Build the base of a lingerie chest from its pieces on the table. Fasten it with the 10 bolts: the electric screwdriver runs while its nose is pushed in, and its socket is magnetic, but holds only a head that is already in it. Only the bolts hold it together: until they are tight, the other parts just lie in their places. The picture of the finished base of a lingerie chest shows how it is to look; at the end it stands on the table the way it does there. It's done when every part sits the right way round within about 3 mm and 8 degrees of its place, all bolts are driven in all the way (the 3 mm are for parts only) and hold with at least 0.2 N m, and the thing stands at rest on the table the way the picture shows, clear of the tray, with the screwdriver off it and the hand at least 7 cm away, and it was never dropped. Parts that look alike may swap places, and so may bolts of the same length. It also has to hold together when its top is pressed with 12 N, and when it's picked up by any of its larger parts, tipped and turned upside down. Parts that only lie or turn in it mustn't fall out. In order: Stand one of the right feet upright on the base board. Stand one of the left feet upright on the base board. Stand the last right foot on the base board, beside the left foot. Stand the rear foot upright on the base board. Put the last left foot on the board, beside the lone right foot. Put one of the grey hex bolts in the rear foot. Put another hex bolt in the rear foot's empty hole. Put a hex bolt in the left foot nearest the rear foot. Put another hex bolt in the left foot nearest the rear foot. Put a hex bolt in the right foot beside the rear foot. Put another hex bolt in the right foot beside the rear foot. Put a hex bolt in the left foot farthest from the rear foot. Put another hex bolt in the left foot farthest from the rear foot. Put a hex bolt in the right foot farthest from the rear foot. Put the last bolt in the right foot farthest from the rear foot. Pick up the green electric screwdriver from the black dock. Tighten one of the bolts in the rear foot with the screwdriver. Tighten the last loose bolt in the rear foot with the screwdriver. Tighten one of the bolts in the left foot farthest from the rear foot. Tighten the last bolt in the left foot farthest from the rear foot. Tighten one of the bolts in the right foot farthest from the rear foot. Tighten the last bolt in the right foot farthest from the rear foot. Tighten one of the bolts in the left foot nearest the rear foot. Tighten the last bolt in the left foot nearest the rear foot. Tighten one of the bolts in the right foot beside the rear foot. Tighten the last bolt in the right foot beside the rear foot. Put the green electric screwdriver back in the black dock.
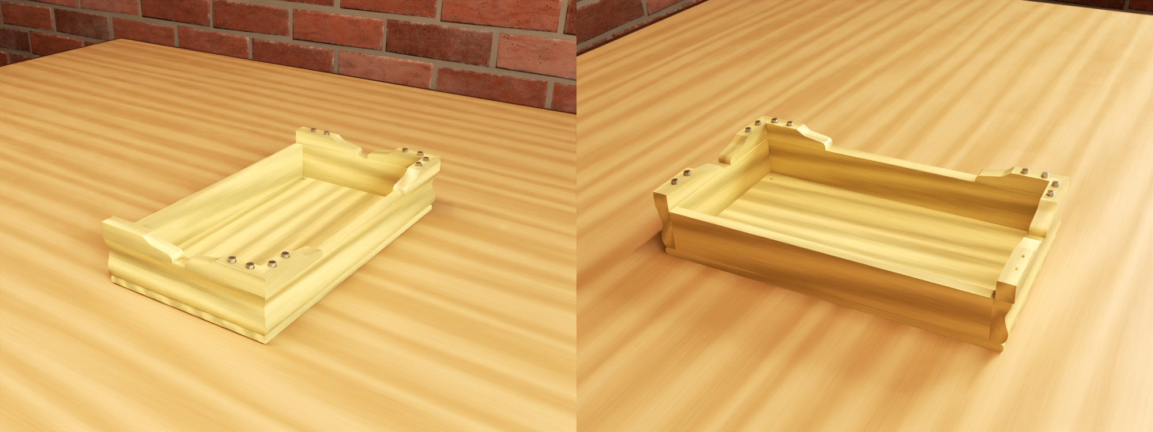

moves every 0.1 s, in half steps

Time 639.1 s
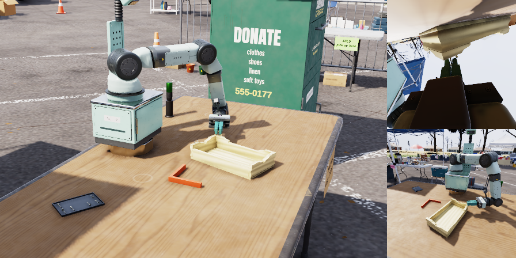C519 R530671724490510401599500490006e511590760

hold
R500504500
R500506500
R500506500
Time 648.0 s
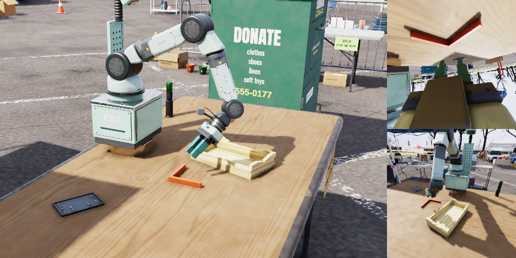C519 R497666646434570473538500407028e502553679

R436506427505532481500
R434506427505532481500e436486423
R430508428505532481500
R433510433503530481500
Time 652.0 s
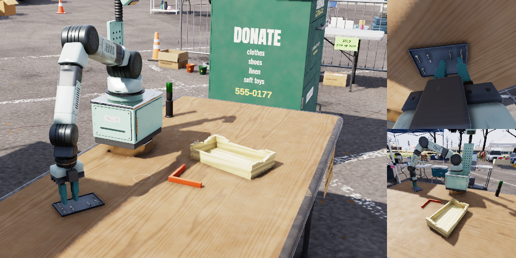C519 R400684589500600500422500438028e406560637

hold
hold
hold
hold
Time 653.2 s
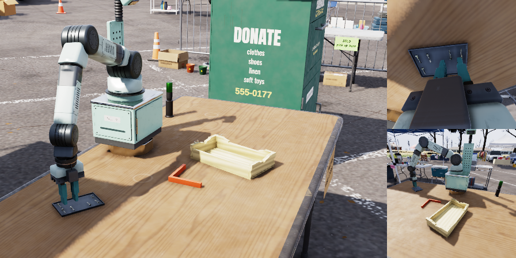C519 R400684589500600500422500438028e406560637

R500506502
R500508502
R500512502
R500512500
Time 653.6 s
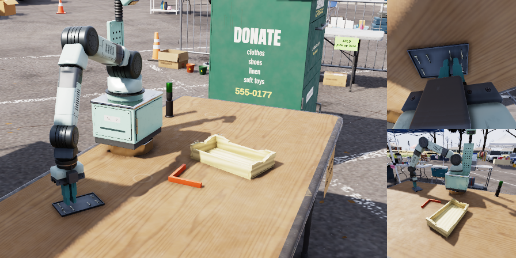C519 R400686589500600500422500438011e406561636

R500512500
R500512500
R500514500
R500512500
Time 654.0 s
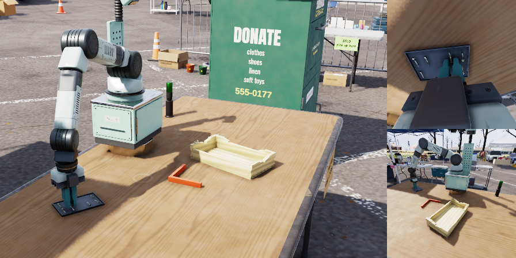C519 R400689589500600500422500438011e405563635

R500510500
R500510500
R502508500
R500500500
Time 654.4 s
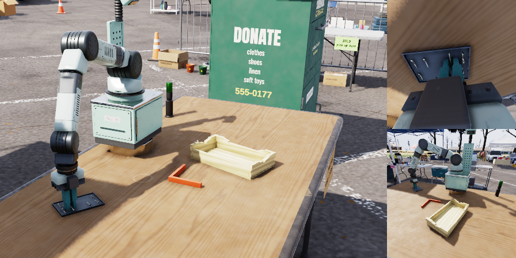C519 R400690589500600500422500438011e406564635

hold
R500500500
hold
hold
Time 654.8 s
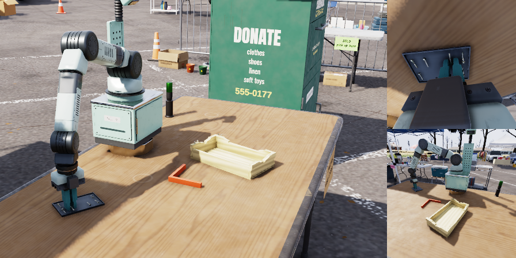C519 R400690589500600500422500438011e405564635

hold
hold
hold
hold
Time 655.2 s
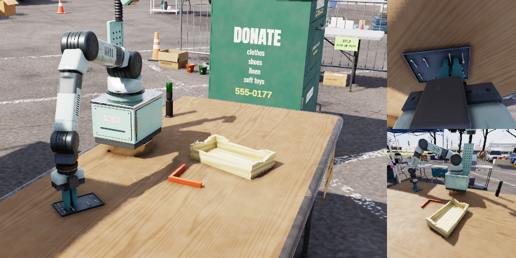C519 R400690589500600500422500438011e405564635

R502500502
R502500502500500500489
hold
hold
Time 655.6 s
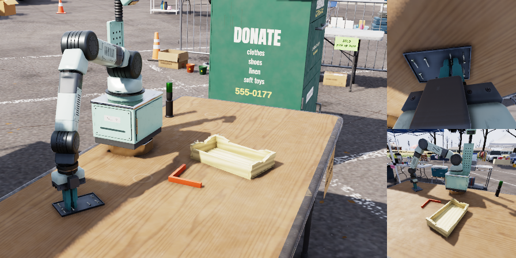C519 R400690589500600500422500438007e406564635

hold
hold
hold
hold
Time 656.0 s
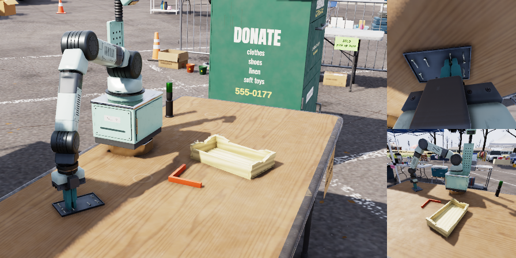C519 R400690589500600500422500438006e406564635

hold
hold
hold
hold
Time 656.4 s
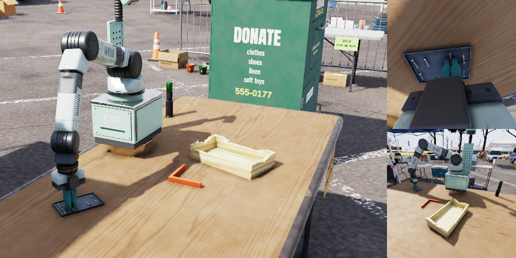C519 R400690589500600500422500438006e406564635

hold
hold
hold
hold
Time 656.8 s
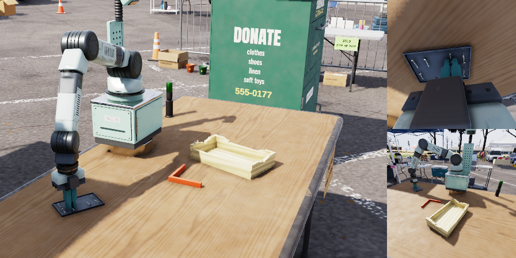C519 R400690589500600500422500438006e406564635

hold
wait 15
R500498500
R504478501
R510452500502496502500
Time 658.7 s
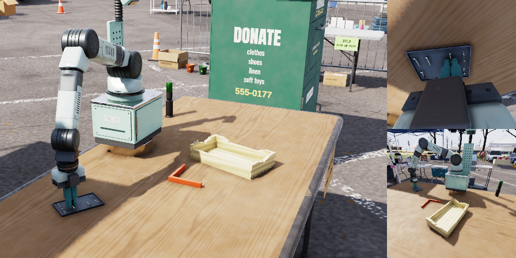C519 R401687589500600500422500437006e406562635

R524430500505490503500
R539420504507484505500
R552424506507480507500
R564430510509474509500
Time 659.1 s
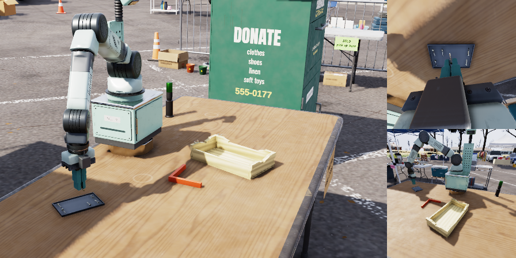C519 R410671590495600504431500428006e414550639

R571440513510470511500
R577444517510468513500
R582452520510466515500
R585460525508464515500
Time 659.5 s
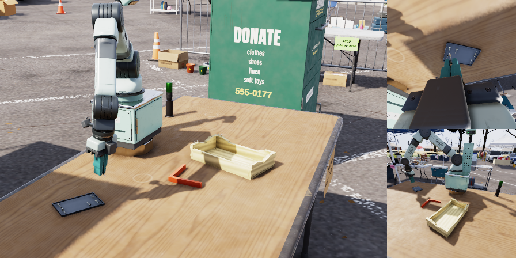C519 R427659594484598509451500413006e428542643

R589464529508464515500
R583468530506464515500
R588472533506462515500
R585480538505462517500
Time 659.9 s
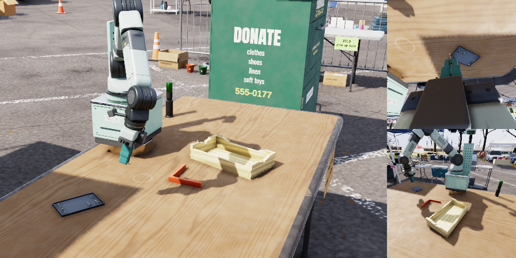C519 R446652601470595507477500403006e444537648

R583486542503462518500
R584486544503462518500
R584486546501462518500
R582490546499460518500
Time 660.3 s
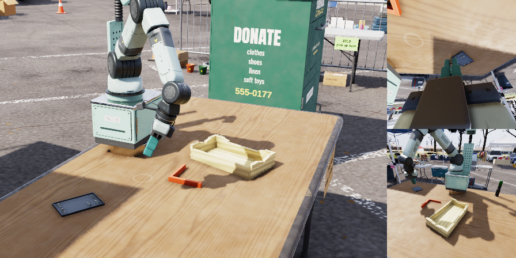C519 R464650610457590497506500400006e460534656

R578490547499462518500
R579490551497462519500
R575490555495462517500e554496546
R576488563495460517500
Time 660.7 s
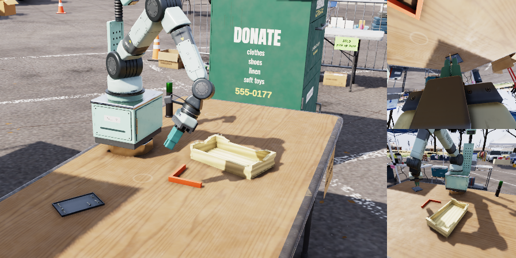C519 R481647622448583480535500406006e473534665

R575488565493460517500
R569490564490460516500
R567490567490460516500
R565492569490460516500
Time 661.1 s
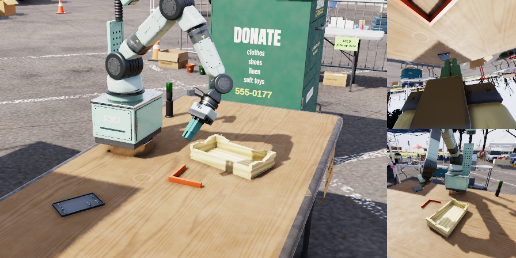C519 R495645634447576461559500419006e485533678

R564494573488460514500
R562496577486460512500
R559500580486460512500
R555502581483458511500e538516563
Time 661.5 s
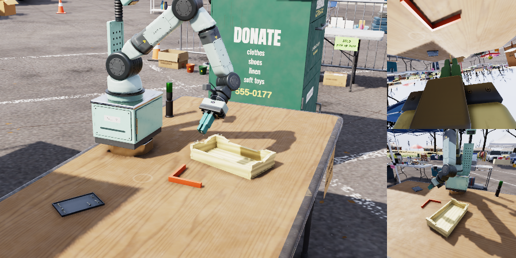C519 R510644653457564436583500444006e494535692

R551504583483458509500
R545504582483460509500
R544504588481458507500
R540504589481458505500
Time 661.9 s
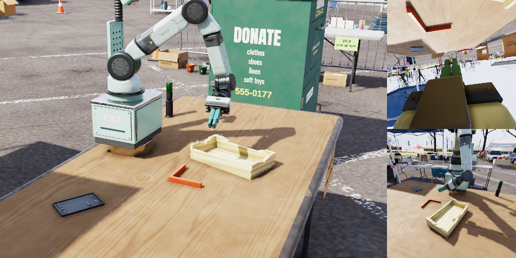C519 R520645671477552418596500473006e502539708

R539506593481456505500
R535506594480456503500
R531508594480456501500
R526510593480456499500
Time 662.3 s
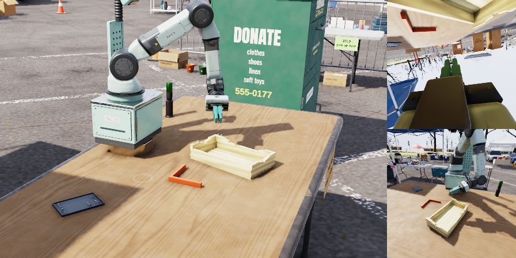C519 R527646689502540408600500502006e506545727

R522516594479456497500
R520522594479456495500
R514526595481456493500e503558587
R511530596481456493500
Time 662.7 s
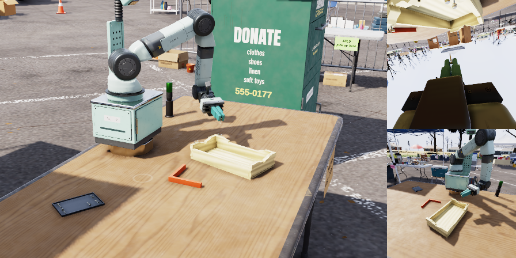C519 R532651713538523410592500539006e508556747

R504538592483456493500
R501548589484458490500
R498554567489470492500
R498554541493482495500
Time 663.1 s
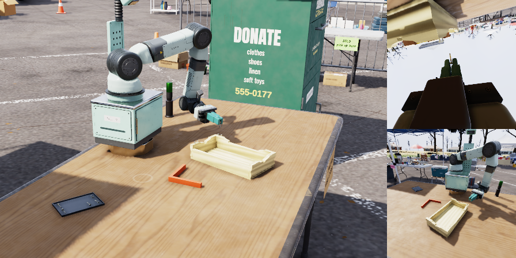C519 R532660728560512421580500560006e505573765

R499536518498490498500
R499514506
hold
R500500500
hold
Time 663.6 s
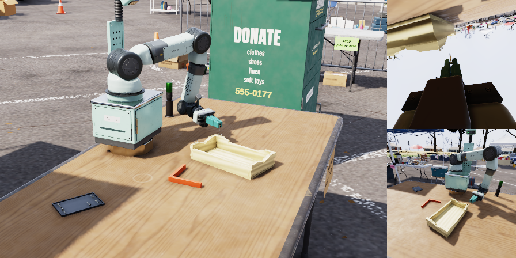C519 R532665731563510423577500564006e505578768

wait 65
R500500498
R495498497
R493498493
R493500491
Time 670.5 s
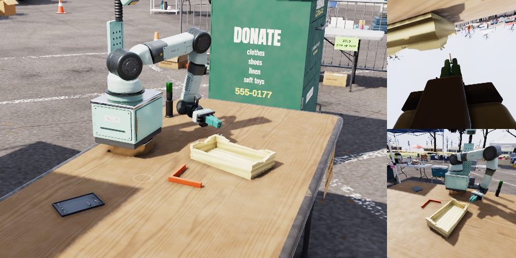C519 R531665730563511423577500564006e505578768

R493502491
R493502491
R493500491
R493500491
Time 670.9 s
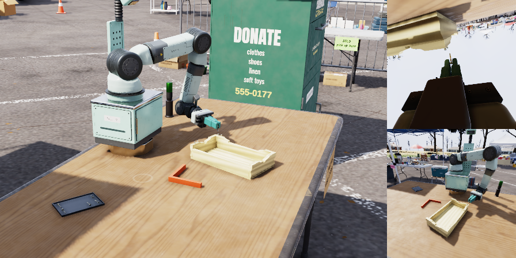C519 R530665728563511423577500564006e505578768

R493502491
R493504491
R493502493
R493502493
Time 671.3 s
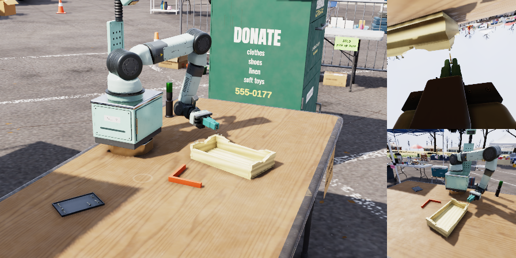C519 R528666726563511423577500564006e505579768

R493504491
R493506491
R493504493
R495506493e505510495
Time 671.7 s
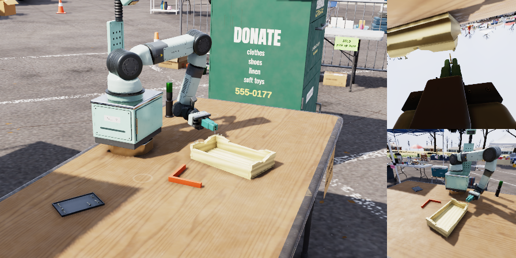C519 R527666725563510423577500564006e506580768

R497508494
R497508496
R498506498
R500504500
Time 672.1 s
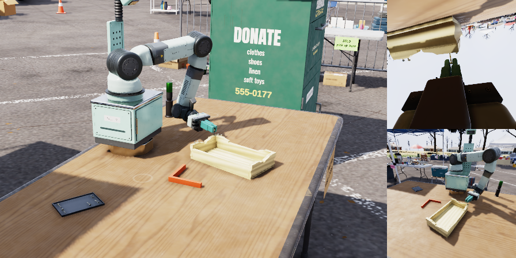C519 R526668724563510423577500564006e506582767

R500502500
R500502500
hold
R502502500
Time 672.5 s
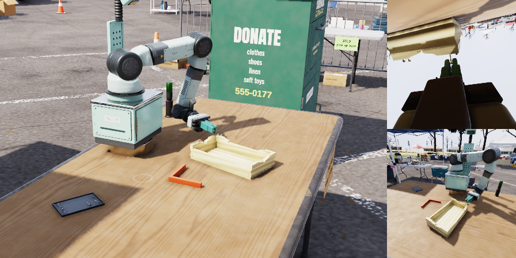C519 R526668724563510423577500564006e506583767

hold
R500500502
R498500502
R498502500
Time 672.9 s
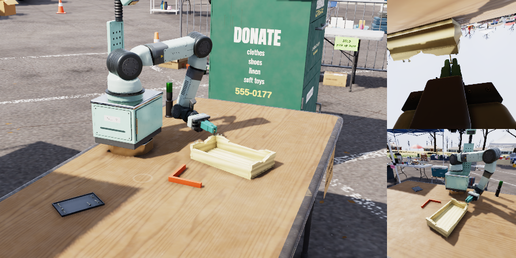C519 R526669724563511423577500564006e506583767

hold
hold
R502502500
hold
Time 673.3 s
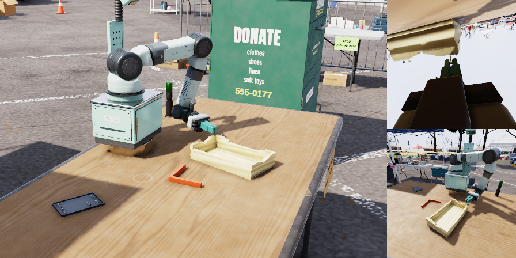C519 R526669724563510423577500564006e506583767

R500502500
hold
hold
R500502500
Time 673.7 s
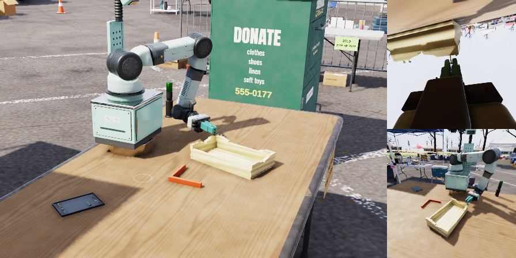C519 R526669724563511423577500564006e506583767

R500504500
R500508500
R500510500
R500510500
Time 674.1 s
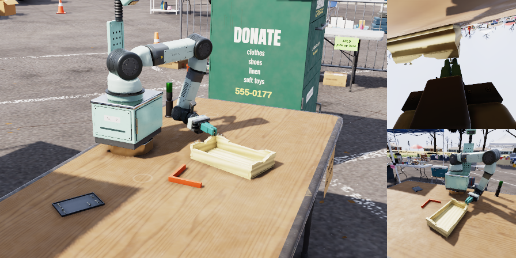C519 R526671724563510423577500564006e507585767

R500508498
hold
hold
hold
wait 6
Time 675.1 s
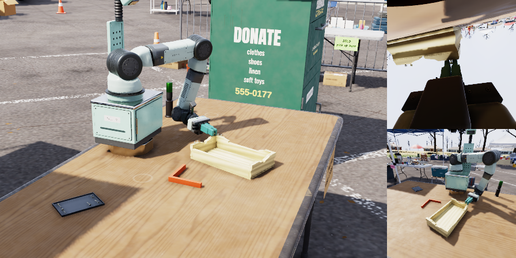C519 R526672724563510423577500564006e507586768

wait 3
R500500500500500500514
R500500500500500500504
hold
hold
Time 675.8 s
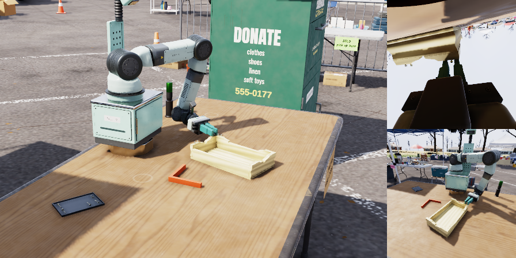C519 R526672724564510424577500564010e507586768

hold
hold
R498498502
R495494507
